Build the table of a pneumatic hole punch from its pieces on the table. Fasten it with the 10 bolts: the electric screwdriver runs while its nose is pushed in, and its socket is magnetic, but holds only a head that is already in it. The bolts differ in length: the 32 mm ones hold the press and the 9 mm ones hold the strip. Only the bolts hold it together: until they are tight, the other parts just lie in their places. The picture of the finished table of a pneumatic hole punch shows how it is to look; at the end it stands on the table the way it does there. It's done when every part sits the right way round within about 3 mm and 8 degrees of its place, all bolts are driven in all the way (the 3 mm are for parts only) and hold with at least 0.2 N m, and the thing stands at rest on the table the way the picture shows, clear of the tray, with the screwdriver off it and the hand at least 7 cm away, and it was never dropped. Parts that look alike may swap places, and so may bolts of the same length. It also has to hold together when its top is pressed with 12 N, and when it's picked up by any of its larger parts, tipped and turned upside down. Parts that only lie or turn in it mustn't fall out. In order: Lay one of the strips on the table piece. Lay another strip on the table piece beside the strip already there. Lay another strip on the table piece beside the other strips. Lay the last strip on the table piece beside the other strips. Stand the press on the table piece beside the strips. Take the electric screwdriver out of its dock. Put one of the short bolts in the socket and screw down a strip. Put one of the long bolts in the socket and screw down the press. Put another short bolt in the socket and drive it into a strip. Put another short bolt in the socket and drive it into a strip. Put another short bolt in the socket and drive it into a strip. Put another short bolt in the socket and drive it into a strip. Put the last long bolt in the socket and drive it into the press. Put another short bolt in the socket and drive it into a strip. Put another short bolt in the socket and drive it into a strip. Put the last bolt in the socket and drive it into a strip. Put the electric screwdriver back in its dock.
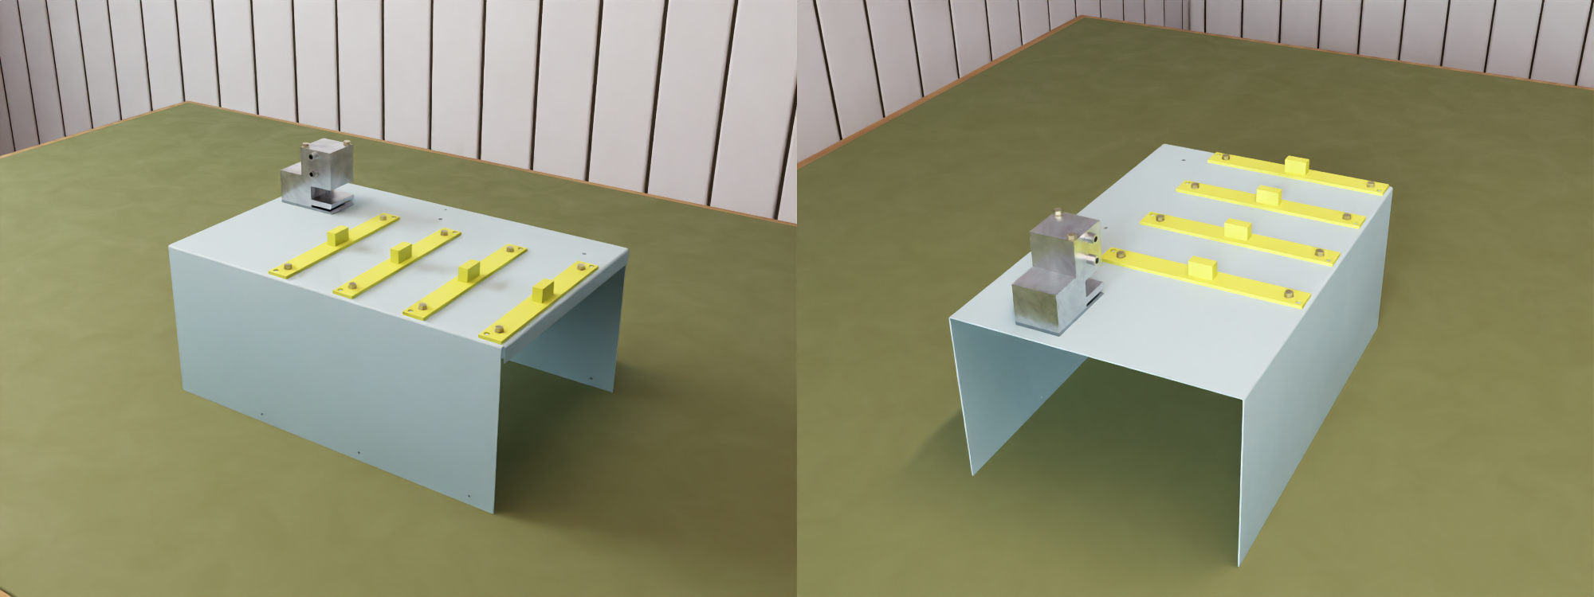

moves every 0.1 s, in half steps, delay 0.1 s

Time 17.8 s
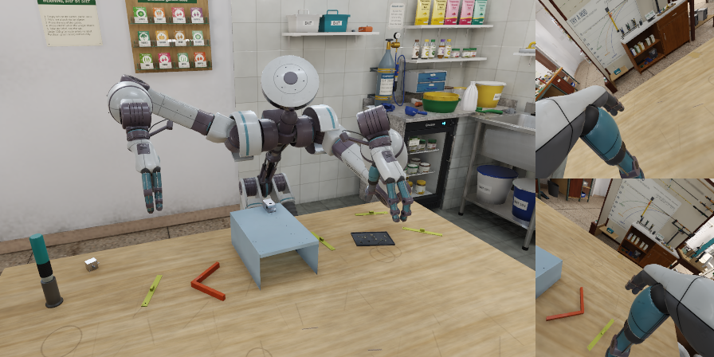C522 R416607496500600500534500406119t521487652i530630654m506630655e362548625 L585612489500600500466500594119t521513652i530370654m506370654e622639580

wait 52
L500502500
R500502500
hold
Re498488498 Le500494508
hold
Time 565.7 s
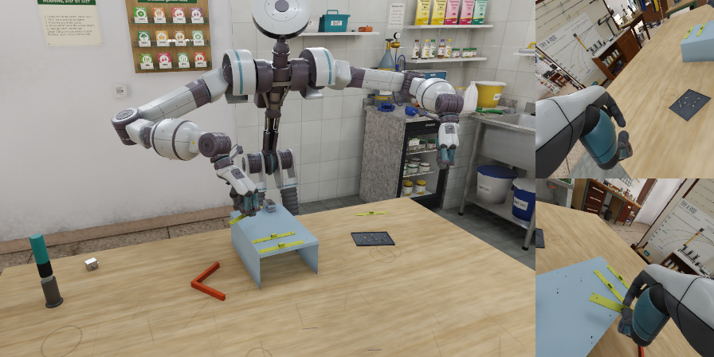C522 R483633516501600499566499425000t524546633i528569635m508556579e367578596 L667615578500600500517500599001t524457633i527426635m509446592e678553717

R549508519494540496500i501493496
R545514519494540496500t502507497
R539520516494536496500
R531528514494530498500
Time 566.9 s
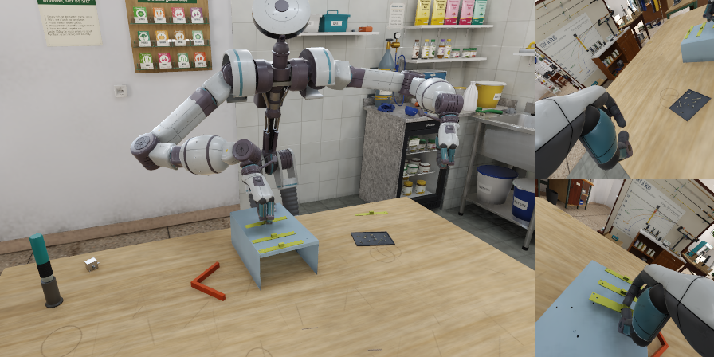C522 R498644522504600492528491404000t524546633i528569635m508556579e382603597 L667615578500600500517500599001t524457633i527426635m509446592e678553717

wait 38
Rt502507497
hold
hold
hold
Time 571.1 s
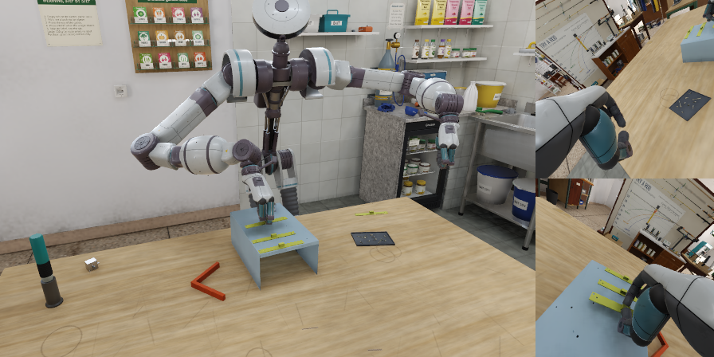C522 R498644522504600492528491404000t525546633i528569635m508556579e382603597 L667615579500600500517500599001t524457633i527426635m509446592e678553717

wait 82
R500502500
R502502500500502502500
R502504500
R500506500
R500512500
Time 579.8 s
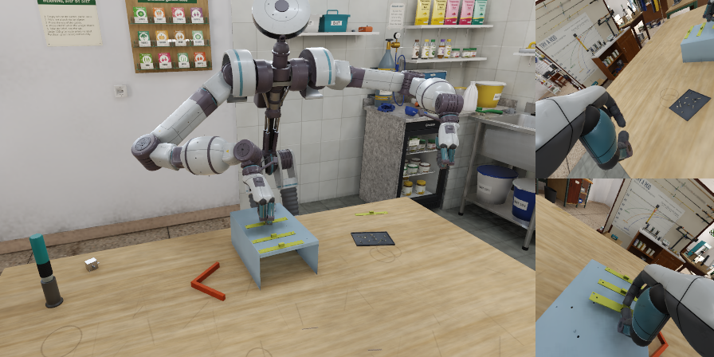C522 R498644522503600492527492404000t525546633i528569635m508556579e382604597 L667615579500600500517500599001t524457633i527426635m509446592e678553717

R500514498498502500500
R498516498498502502500
R498516498
R498514500
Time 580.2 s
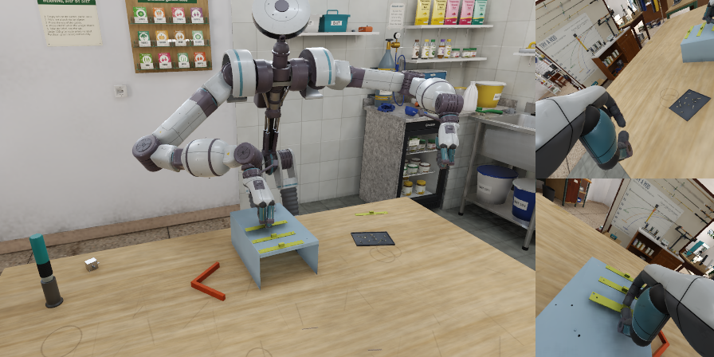C522 R498647522503600491527491404000t525546633i528569635m508556579e383605597 L667615579500600500517500599001t524457633i527426635m509446592e678553717

R500510500
R500506500
hold
hold
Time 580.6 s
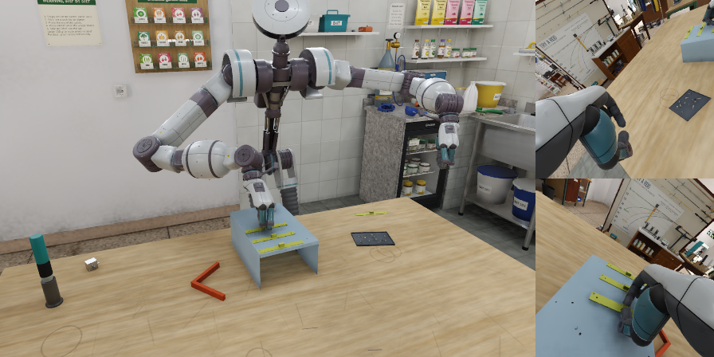C522 R498649522502600491526491404000t525546633i528569635m508556579e383606598 L667615579500600500517500599001t524457633i527426635m509446592e678553717

R502500500
hold
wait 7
R500502500
hold
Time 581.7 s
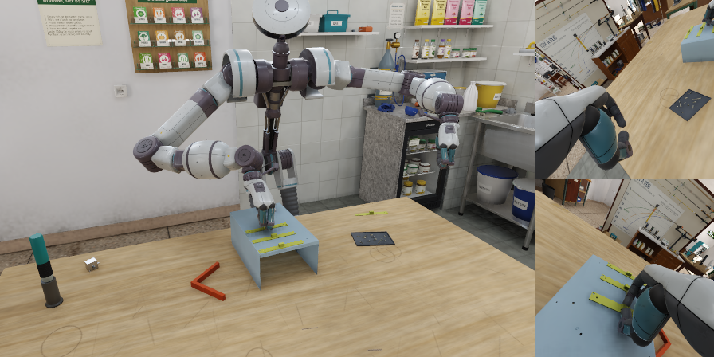C522 R498649522502600491526491404000t525546633i528569635m508556579e383606598 L667615579500600500517500599001t524457633i527426635m509446592e678553717

R500502500
Rt502507497
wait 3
Re506514508
hold
hold
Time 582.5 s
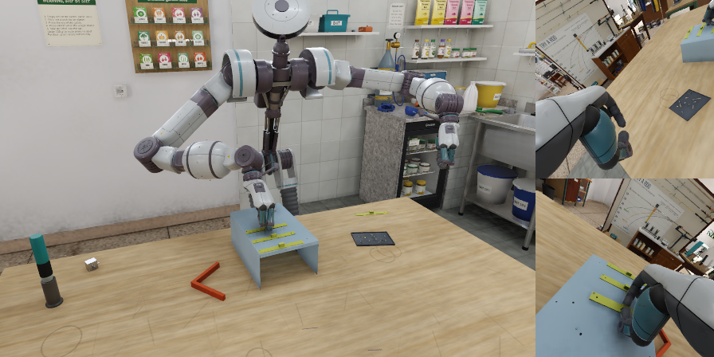C522 R498649521502600491526491404000t525546633i528569635m508556579e384607598 L667615578500600500517500599001t524457633i527426635m509446592e678553717

R500500498
hold
R502502498
R502502502
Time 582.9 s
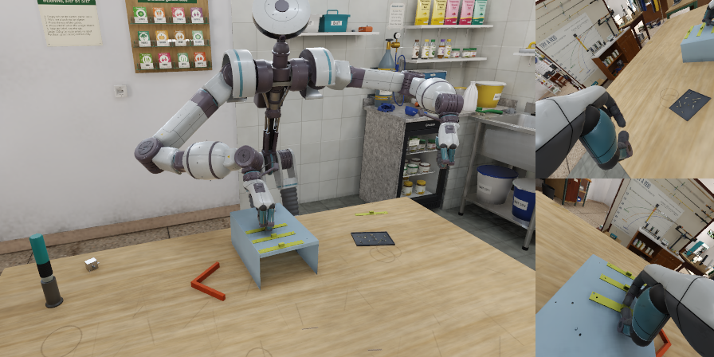C522 R498649521502600491526491404000t525546633i528569635m508556579e384608599 L667615578500600500517500599001t524457633i527426635m509446592e678553717

R502502504
R500502504
hold
hold
R502502500
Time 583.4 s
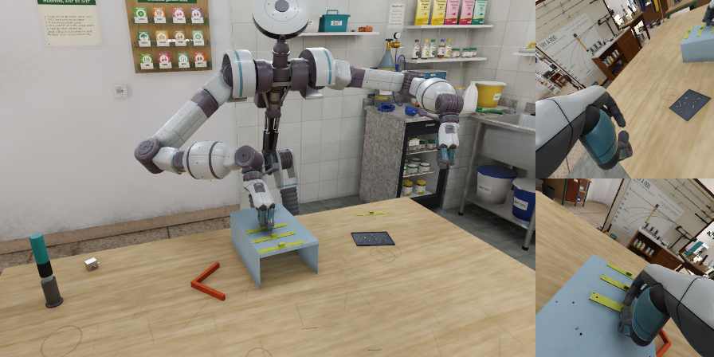C522 R498650522502600491526491404000t525546633i528569635m508556579e384608599 L667615578500600500517500599001t524457633i527426635m509446592e678553717

R502502498
R500502498
R500502500
R498502502
R498502504
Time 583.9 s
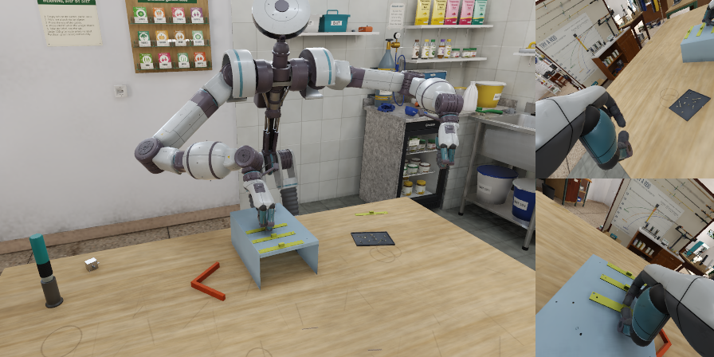C522 R498650521502600491527491404000t525546633i528569635m508556579e384608599 L667615579500600500517500599001t524457633i527426635m509446592e678553717

R498502502
R500502500
R500502496
hold
hold
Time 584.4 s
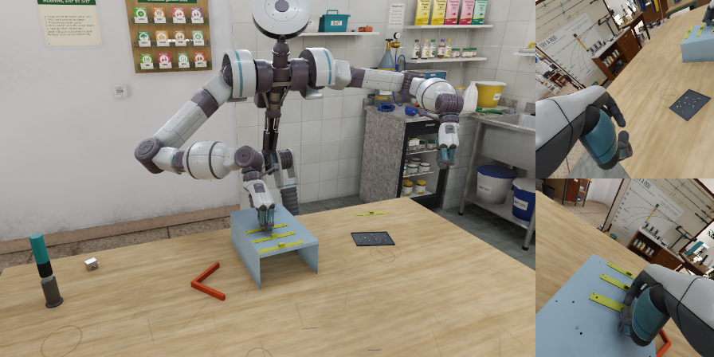C522 R498650521502600491527491404000t525546633i528569635m508556579e384608599 L667615579500600500517500599001t524457633i527426635m509446592e678553717

R498500500
R498500502
R498500504
R500500502
hold
R502500500
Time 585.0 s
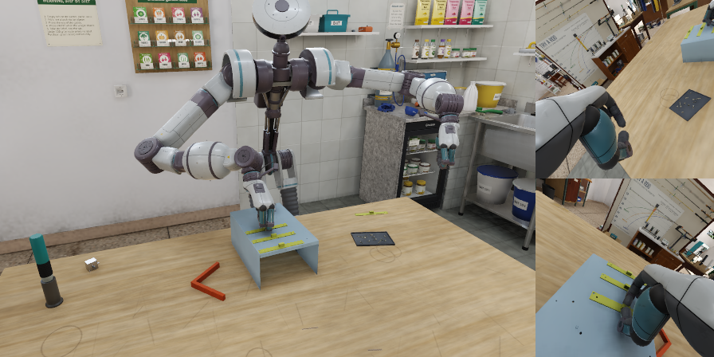C522 R498650522502600491527491404000t525547633i528570635m508556579e384608599 L667615578500600500517500599001t524457633i527426635m509446592e678553717

hold
hold
hold
hold
hold
hold
hold
hold
hold
hold
hold
hold
hold
hold
hold
hold
hold
hold
hold
hold
hold
hold
hold
hold
hold
hold
hold
hold
hold
hold
hold
hold
hold
hold
hold
hold
hold
hold
hold
hold
hold
hold
hold
hold
hold
hold
hold
hold
hold
hold
hold
hold
hold
hold
hold
hold
hold
hold
hold
hold
hold
hold
hold
hold
hold
hold
hold
hold
hold
hold
hold
hold
hold
Rt501506497
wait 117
Rt501503499i501496498
Rt500499500i500499500
Ri500501500
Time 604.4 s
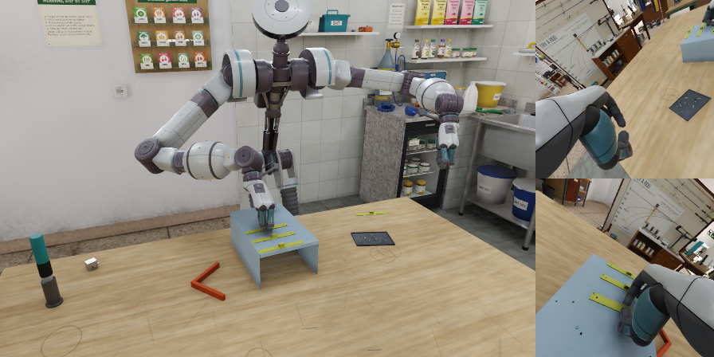C522 R498650521502600491526491404000t525546633i528570635m508556579e384608599 L667615578500600500517500599001t524457633i527426635m509446592e678553717

hold
R500502500t500499500i500501500
Ri500501500
Rt501498500i500502500
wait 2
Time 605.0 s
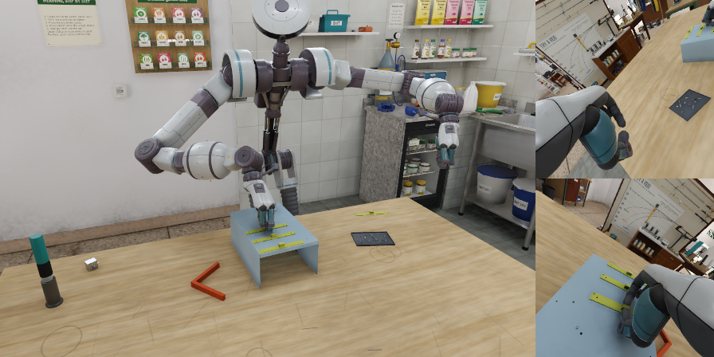C522 R498650522502600491527491404000t525544633i528572635m508556579e384608599 L667615579500600500517500599001t524457633i527426635m509446592e678553717

Rt500499500
R500500500
hold
R500498500i500499500
R498496500
R498492500i499500500m500499502
R500484500i499501500m500499507
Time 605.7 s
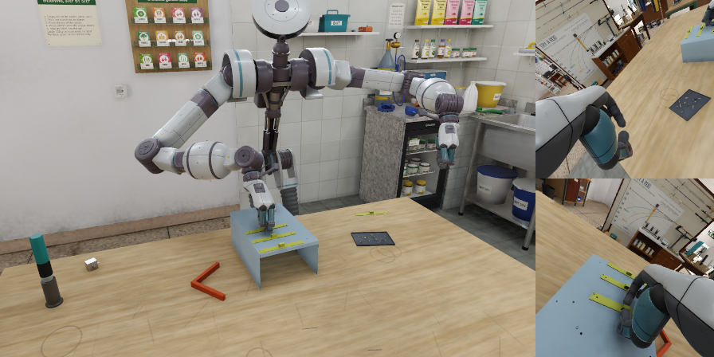C522 R498650522502600491527491404001t525543633i528572635m508556579e384608599 L667615578500600500517500599001t524457633i527426635m509446592e678553717

R502474502m500498509
R506462504t499500501m500499509
R515454513500502500500t499499501i500501500m500500506
R527446520
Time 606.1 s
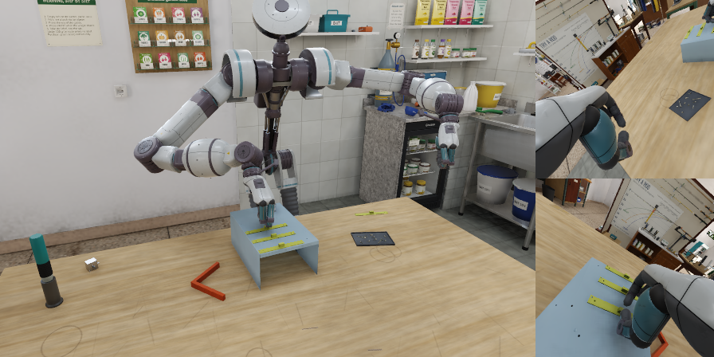C522 R498645522502600491526491404000t525543633i527573636m508554588e384607598 L667615578500600500517500599001t524457633i527426635m509446592e678553717

R542448533502504500500m500501502
R557454546e554526469
R573464559502504500500m500500501
R578472565500504502500m500500501
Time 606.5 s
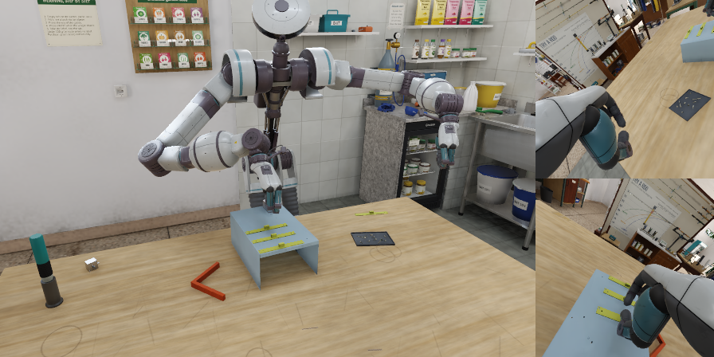C522 R506635528503600492524491403002t524542634i527574636m508554592e391610594 L667615579500600500517500599001t524457633i527426635m509446592e678553717

R584484571502506502500
R588496573e600554478
R590510574502504500500
R590518572502506500500
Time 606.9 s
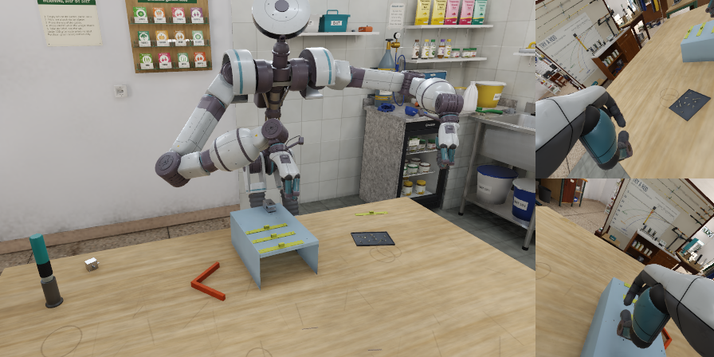C522 R522631542502600492521492403002t524542634i527574636m508554593e409621589 L667615579500600500517500599001t524457633i527426635m509446592e678553717

R588526571502506500500e602550502
R584532569502504502500
R580536569502504502500
R582538571502504500500e591542520
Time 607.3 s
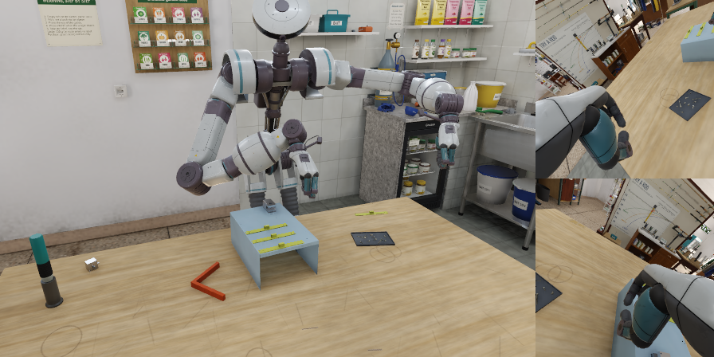C522 R540636556502600493518492402002t524542634i527574636m508554593e429631589 L667615578500600500517500599001t524457633i527426635m509446592e678553717

R584536571500506500500
R582536569500506500500
R582536569502504500500e588530529
R584536569502504500500
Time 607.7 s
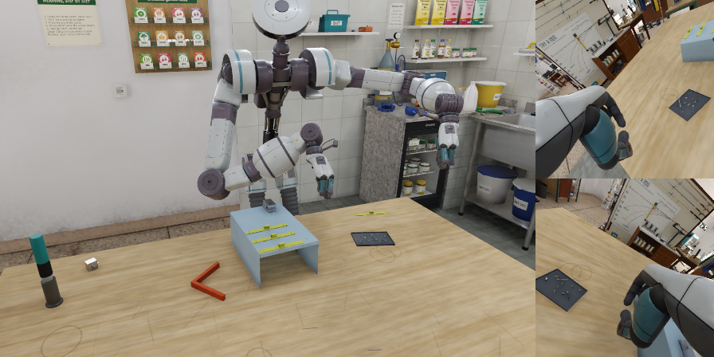C522 R556643570501600493514493401002t524542634i527574636m508554593e448639594 L667615578500600500517500599001t524457633i527426635m509446592e678554717

R584534569502504500500
R582536569502504500500e586522541
R582538567500504500500
R584540565500506498500
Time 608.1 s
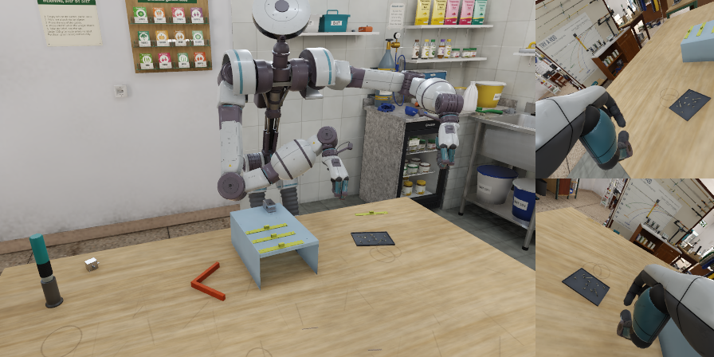C522 R573650584500600495511495401002t524542634i527574636m508554593e465644601 L667615578500600500517500599001t524457633i527426635m509446592e678554717

R584540565502506498500
R580538565
R578536565500504500500e573506547
R578536567500504500500e572500538
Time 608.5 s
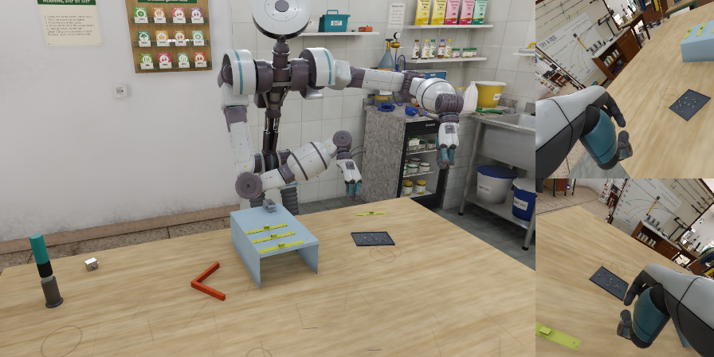C522 R590658598500600495507495400002t524542634i527574636m508554593e482647612 L667615579500600500517500599001t524457633i527426635m509446592e678553717

R574536563502504498500e567492522
R565540554502504498500e558482500
R550542539e545478481
R534540526e532478474
